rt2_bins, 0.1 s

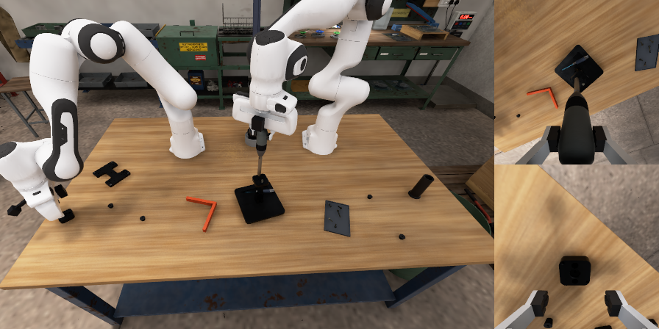R 458 -778 64, 0 -1 -100, -79 -62 0, 65. L 409 -17 348, -1 0 -100, 50 87 0, 36. Camera 991 -105 770, -72 5 -69, 6 100 1

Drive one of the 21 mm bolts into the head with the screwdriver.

0 128 128 128 128 128 128 49 128 128 127 128 128 128 254
